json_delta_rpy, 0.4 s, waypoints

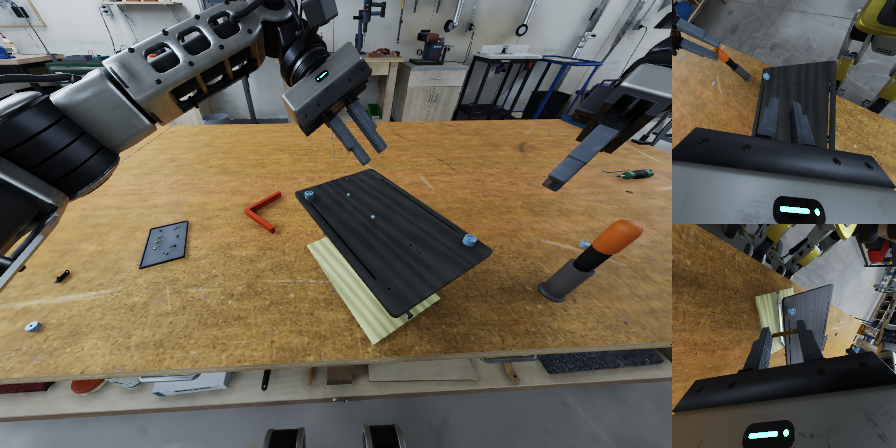R 390 -326 276, -27 58 -77, -52 58 62, 35. L 424 -61 305, -46 -61 -64, -39 79 -47, 17. Base. Head -2 42. Camera 124 -3 438, 74 -3 -67, -3 -100 0

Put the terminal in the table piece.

{"right": {"position": {"x": 9.5, "y": 143.6, "z": 3.0}, "rotation": {"roll": 16.9, "pitch": -11.0, "yaw": 13.1}, "grip": 0.23}, "left": {"position": {"x": -0.1, "y": 0.1, "z": 0.2}}, "head": {"pan": -0.1, "tilt": 0.0}}
